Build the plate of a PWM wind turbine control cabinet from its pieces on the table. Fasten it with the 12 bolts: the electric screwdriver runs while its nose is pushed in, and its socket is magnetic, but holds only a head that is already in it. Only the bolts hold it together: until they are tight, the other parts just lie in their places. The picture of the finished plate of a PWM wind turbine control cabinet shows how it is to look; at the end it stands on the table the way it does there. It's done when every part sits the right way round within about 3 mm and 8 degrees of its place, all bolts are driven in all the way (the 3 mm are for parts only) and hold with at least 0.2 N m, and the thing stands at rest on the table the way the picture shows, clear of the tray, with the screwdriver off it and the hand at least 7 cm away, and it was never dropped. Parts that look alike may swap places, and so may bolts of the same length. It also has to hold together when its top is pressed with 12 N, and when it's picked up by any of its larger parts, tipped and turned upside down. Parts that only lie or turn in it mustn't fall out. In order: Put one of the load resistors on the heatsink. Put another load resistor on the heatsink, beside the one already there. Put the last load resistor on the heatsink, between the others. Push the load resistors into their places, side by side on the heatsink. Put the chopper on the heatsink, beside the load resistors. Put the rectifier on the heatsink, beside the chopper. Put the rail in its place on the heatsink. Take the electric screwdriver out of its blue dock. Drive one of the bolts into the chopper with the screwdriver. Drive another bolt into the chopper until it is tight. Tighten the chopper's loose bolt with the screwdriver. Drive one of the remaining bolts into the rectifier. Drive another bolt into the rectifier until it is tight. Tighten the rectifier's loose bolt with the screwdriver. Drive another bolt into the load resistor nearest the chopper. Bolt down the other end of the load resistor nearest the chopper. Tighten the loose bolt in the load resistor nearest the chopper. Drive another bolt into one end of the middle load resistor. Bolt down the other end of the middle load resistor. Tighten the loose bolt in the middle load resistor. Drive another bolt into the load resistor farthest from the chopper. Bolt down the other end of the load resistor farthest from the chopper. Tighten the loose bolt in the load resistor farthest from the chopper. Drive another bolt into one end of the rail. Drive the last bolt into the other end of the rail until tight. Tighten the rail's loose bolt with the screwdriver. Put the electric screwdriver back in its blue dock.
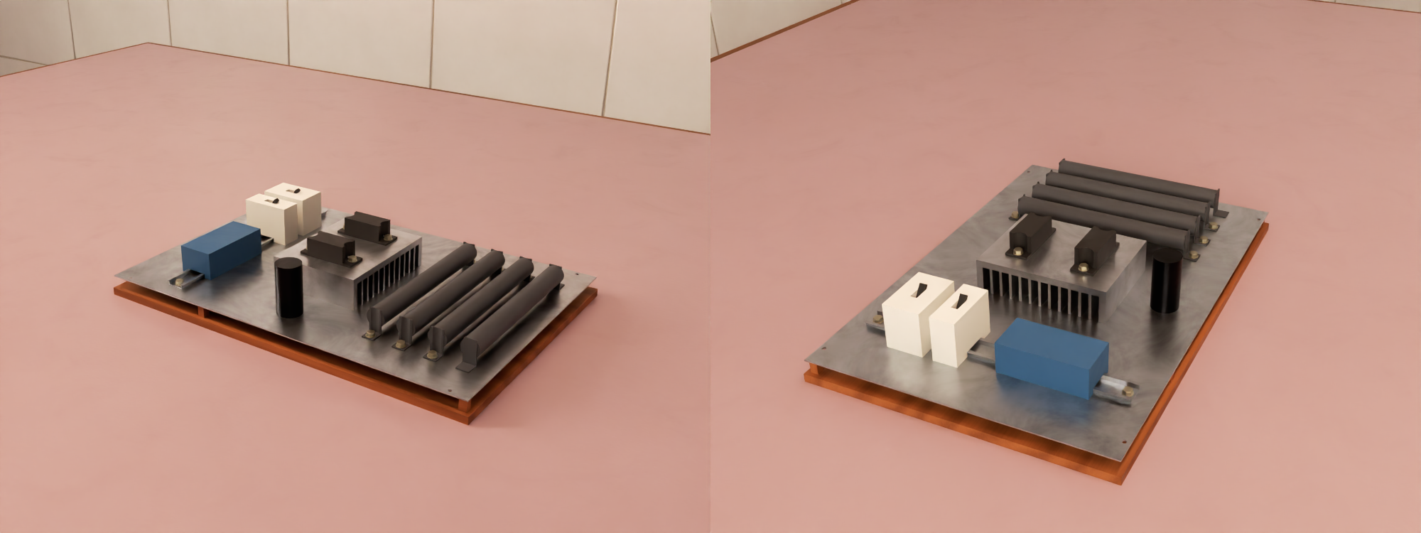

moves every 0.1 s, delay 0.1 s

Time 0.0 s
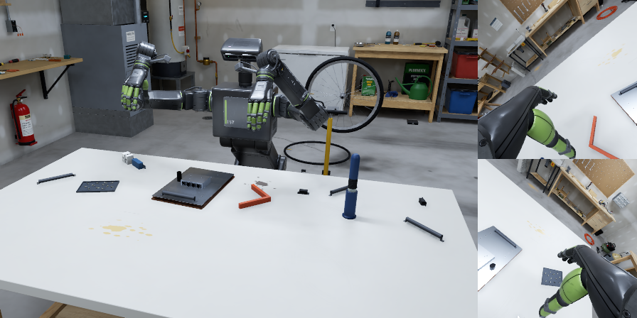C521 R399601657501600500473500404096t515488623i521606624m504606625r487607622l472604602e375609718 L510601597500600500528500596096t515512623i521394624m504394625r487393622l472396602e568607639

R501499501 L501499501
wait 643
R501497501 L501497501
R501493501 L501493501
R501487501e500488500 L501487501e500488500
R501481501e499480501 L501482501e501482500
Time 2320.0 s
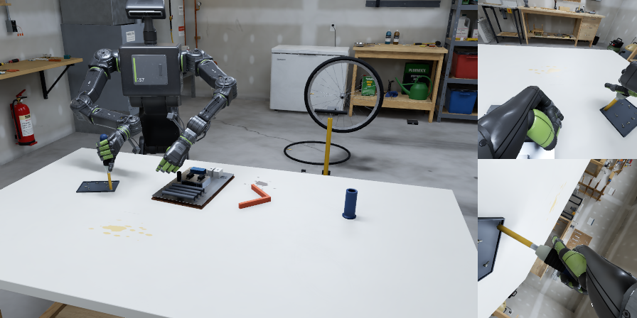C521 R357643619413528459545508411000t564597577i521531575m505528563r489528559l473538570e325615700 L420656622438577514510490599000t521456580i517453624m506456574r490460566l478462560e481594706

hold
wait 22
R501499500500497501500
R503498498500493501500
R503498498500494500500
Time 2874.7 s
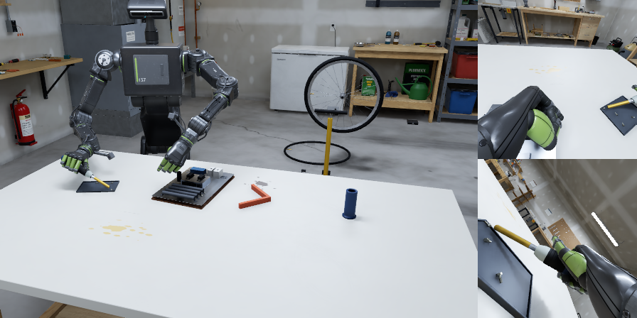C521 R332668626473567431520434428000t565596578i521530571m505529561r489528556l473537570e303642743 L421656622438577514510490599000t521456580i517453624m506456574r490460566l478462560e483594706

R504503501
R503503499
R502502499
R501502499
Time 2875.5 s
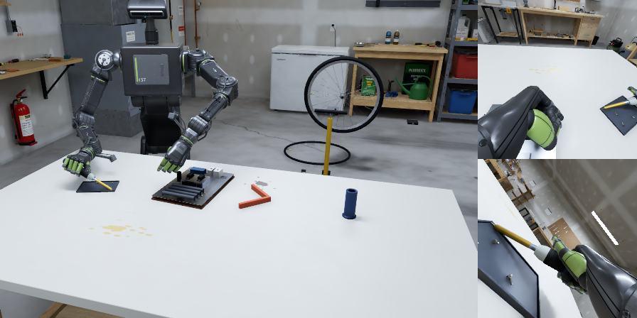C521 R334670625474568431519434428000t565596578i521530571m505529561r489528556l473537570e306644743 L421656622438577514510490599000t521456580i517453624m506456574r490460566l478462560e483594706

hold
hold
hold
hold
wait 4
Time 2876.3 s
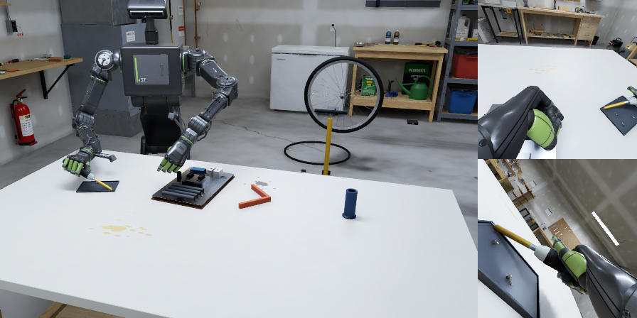C521 R334670625474568431519434428000t565596578i521530571m505529561r489528556l473537570e306643743 L420656622438577514510490599000t521456580i517453624m506456574r490460566l478462560e483594706

hold
hold
hold
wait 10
R500500501503503500500
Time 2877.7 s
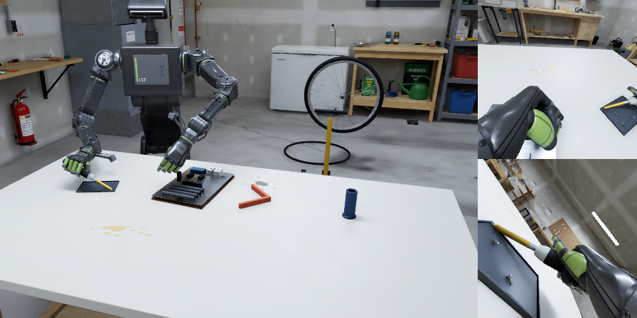C521 R334670625474568431519434428000t565596578i521530571m505529561r489528556l473537570e306643743 L420656622438577514510490599000t521456580i517453624m506456574r490460566l478462560e483594706

R500501502506504499500
R500501503507505499500
R500501503507505498500
R501501503507505498500
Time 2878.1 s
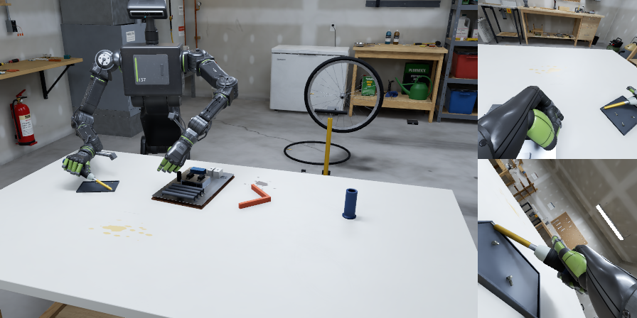C521 R334671626473574438514439422000t565596578i521530571m505529561r489528556l473537570e306643741 L421656622438577514510490599000t521456580i517453624m506456574r490460566l478462560e483594706

R501500503507505499500
R501499503506504500500
R500499504504503500500
R499499504503503500500
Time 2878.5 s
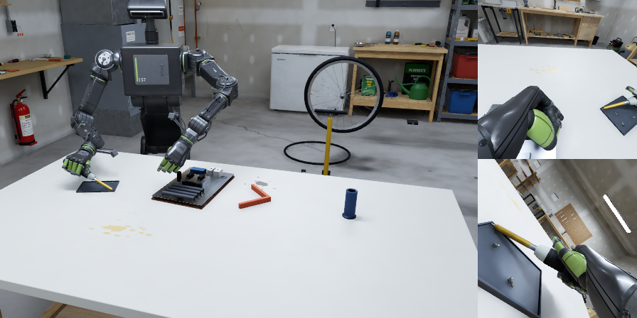C521 R334672627472579446509446416000t565596578i521530571m505529561r489528556l473537570e306642740 L421656622438577514510490599000t521456580i517453624m506456574r490460566l478462560e483594706

R499499502503502500500
R500499501503502500500
R500500500503502500500
R500500500504502499500
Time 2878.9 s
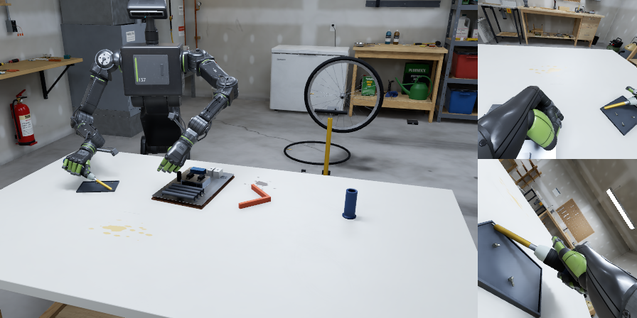C521 R334672628472582450506450414000t565596578i521530571m505529561r489528556l473537570e306642739 L421656622438577514510490599000t521456580i517453624m506456574r490460566l478462560e483594706

R500500501505503499500
R500500502506504499500
R500500503507505499500
R500500503507505499500
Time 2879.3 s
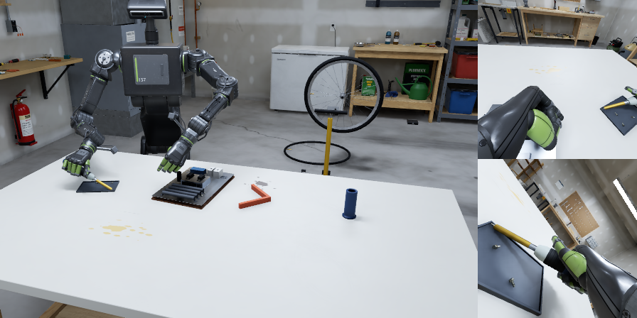C521 R334673628473586458501456410000t565596578i521530571m505529561r489528556l473537570e307641737 L421656622438577514510490599000t521456580i517453624m506456574r490460566l478462560e483594706

R501499503507505499500
R501499502505503500500
hold
R500499501
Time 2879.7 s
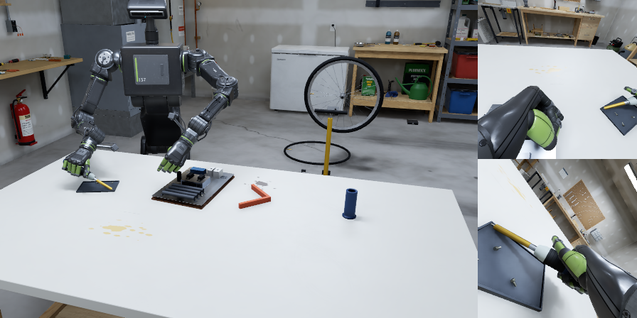C521 R334673630473590466497464407000t565596578i521530571m505529561r489528556l473537570e309641735 L421656622438577514510490599000t521456580i517453624m506456574r490460566l478462560e483594706

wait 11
R500499501501501501500
hold
R500499500500501501500
hold
hold
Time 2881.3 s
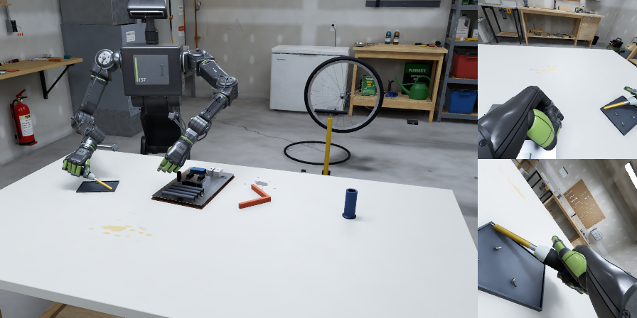C521 R334673630473590466496464407000t565596578i521530571m505529561r489528556l473537570e309641735 L421656622438577514510490599000t521456580i517453624m506456574r490460566l478462560e483594706

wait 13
R499497502
R499496503
R498495503
R497494503
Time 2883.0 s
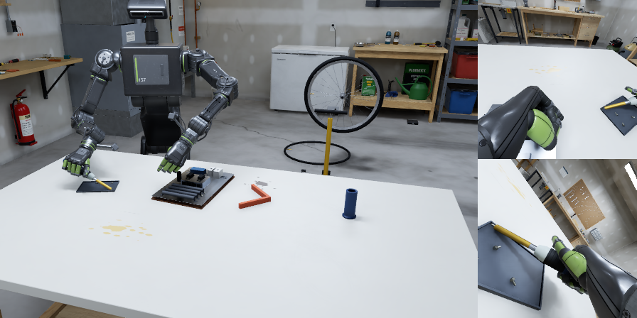C521 R334673630472590466496464407000t565596578i521530571m505529561r489528556l473537570e309641735 L421656622438577515510489599000t521456580i517453624m506456574r490460566l478462560e483594706

R495492503500500501500
R493490503
R494491502
hold
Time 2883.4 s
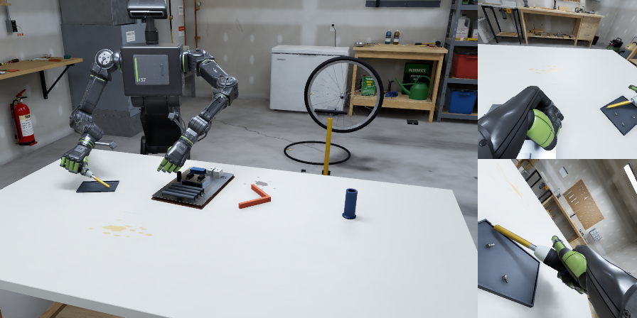C521 R331670631471590466497464407000t565596578i521530571m505529561r489528556l473537570e307641735 L421656622438577514510490599000t521456580i517453624m506456574r490460566l478462560e483594706

hold
hold
hold
hold
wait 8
